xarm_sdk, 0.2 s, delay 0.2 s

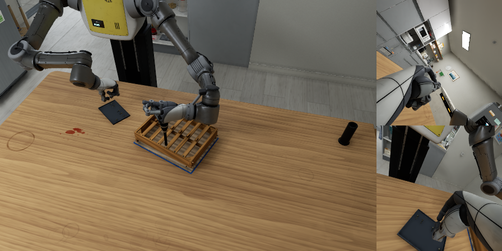R 443 123 849, -2 -3 -100, -85 53 1, 0, tips 18 41 122, 19 60 124, 7 47 80, -11 44 71. L 623 403 1065, -31 -94 17, -95 30 -8, 0, tips 25 -82 121, 26 -86 103, 5 -35 63, -12 -33 58. Base. Camera 1395 764 1816, -66 -18 -73, -25 97 -1
right.set_servo_cartesian([442.7, 122.7, 849.4, 179.7, -2.0, -121.8])
right.set_gripper_position(0)
right.move_thumb(18.1, 41.0, 122.5)
right.move_index(19.2, 60.1, 124.0)
right.move_middle(7.0, 46.6, 80.2)
right.move_ring(-10.9, 43.9, 70.8)
left.set_servo_cartesian([623.0, 402.8, 1065.0, -25.9, -79.4, 98.0])
left.set_gripper_position(0)
left.move_thumb(24.9, -82.0, 120.7)
left.move_index(25.6, -85.8, 102.7)
left.move_middle(5.2, -34.9, 63.2)
left.move_ring(-12.1, -32.8, 58.4)
base.move(0.0, 0.0, 0.0)

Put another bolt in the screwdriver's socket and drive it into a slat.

right.set_servo_cartesian([430.8, 118.1, 835.6, 180.2, -2.3, -94.1])
right.move_thumb(17.9, 40.9, 122.5)
right.move_index(18.5, 60.0, 124.2)
right.move_middle(6.9, 46.6, 80.3)
right.move_ring(-10.9, 43.9, 70.9)
left.set_servo_cartesian([623.1, 402.1, 1065.2, -26.8, -79.8, 98.9])
left.move_thumb(28.2, -95.3, 109.7)
left.move_index(24.8, -79.4, 102.8)
left.move_middle(5.2, -39.2, 60.2)
left.move_ring(-12.2, -35.0, 55.4)
base.move(0.1, -0.2, 0.0)
